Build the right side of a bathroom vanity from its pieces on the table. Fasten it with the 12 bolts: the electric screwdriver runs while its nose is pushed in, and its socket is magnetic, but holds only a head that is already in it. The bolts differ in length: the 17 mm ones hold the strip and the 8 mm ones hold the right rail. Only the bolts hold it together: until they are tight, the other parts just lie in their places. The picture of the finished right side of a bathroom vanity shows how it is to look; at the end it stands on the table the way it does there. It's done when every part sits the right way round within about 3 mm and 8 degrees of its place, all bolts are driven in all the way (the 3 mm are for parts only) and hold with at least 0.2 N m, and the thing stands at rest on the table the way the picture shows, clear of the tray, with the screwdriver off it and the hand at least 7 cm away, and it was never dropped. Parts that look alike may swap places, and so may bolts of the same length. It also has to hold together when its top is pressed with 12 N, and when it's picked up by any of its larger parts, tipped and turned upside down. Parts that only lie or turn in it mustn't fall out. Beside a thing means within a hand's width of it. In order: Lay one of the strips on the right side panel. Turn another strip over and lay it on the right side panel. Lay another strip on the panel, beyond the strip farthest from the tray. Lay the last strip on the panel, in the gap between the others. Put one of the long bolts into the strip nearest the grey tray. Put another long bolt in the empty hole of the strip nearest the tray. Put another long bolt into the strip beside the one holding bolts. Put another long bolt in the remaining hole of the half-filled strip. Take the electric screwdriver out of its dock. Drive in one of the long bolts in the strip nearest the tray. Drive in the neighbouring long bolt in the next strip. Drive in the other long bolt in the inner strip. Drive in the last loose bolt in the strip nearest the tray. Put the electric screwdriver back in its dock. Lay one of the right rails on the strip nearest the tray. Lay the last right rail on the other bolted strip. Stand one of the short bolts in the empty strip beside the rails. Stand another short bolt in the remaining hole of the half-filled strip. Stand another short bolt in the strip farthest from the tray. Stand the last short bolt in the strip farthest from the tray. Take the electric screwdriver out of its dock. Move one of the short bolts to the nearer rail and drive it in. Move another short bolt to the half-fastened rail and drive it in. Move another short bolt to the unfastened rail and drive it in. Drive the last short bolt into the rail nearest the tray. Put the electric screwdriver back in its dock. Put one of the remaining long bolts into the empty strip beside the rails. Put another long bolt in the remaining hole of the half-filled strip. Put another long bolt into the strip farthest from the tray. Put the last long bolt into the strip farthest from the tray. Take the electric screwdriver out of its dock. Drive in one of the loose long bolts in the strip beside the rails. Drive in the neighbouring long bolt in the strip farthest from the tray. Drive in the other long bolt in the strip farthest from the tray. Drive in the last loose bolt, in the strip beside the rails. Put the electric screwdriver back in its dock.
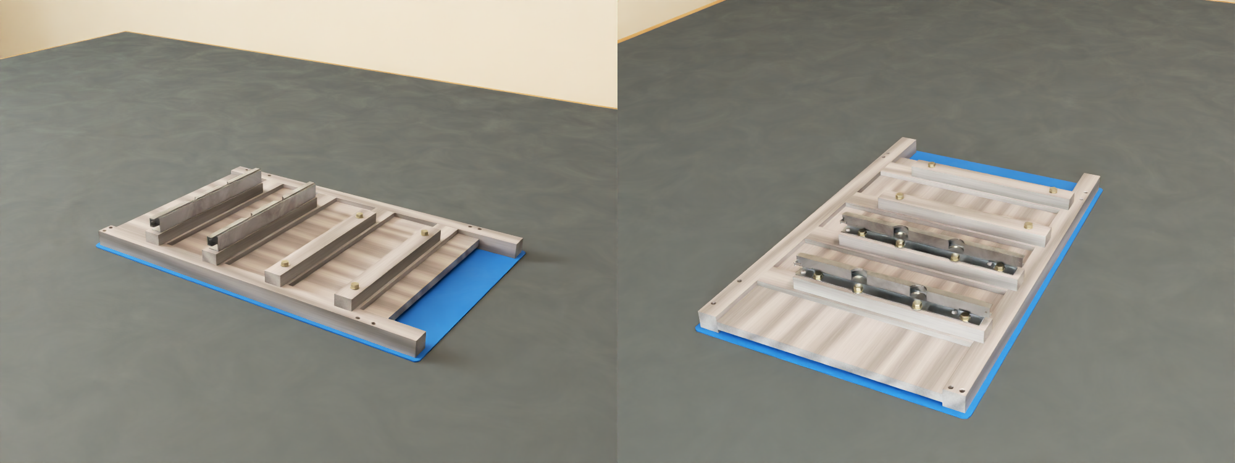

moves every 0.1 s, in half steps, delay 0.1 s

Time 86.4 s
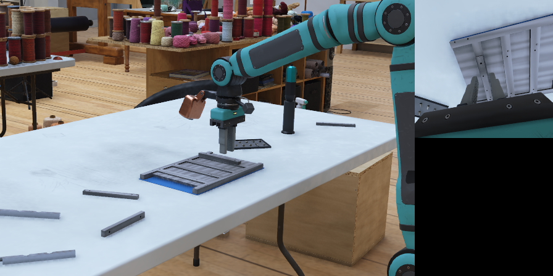C514 R516630726500600500440500420026

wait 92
R498486498
R495472493500498500505
R477466480500496500500
R451472462500490500500
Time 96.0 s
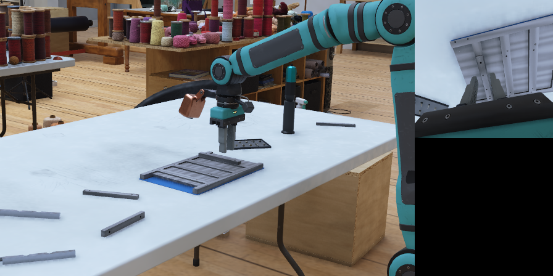C514 R515628725500600500440500420031

R425484445500486500500
R405494431500482500500
R394498424500480500500
R391502419500478500504
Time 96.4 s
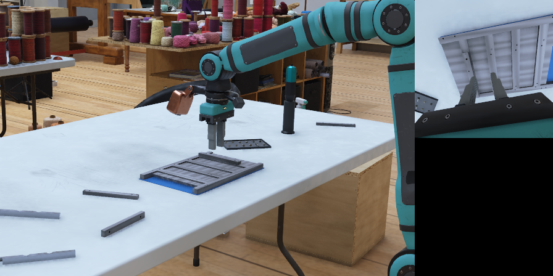C514 R506625718500600500445500416031

R387502417498478500500
R387502415498478502503
R387502415498478502500
R387502415500478502500
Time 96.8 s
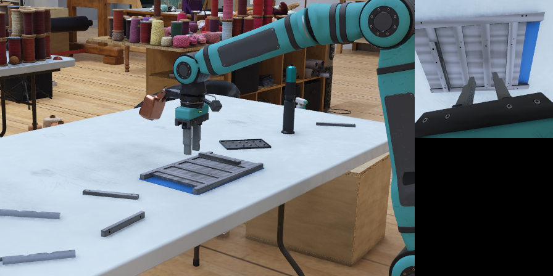C514 R488626706501600500456501410038

R387502415500478500500
R387504415500478500504
R387504417498480500500
R389504417498480502500
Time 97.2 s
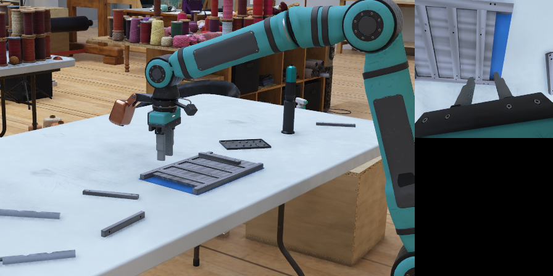C514 R471626693501600500467501406042

R396506424498480502500
R407512432500482502500
R431520449500486500500
R458530468500492500505
